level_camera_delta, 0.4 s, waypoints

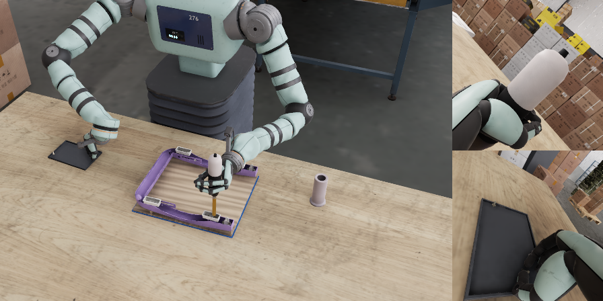R -441 1130 1313, -15 98 -8, -49 0 87, 2, tips 15 28 90, 15 51 92, 5 36 62. L -66 940 982, -92 0 -40, -40 -8 91, 0, tips 14 -31 102, 17 -38 104, 4 -35 101. Base. Camera 1132, 0 64 77, 100 -1 0

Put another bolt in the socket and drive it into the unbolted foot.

R500504500500501500501t500500500i500500500m500500500 L499502500500500500500t504484494i497522485m500500500
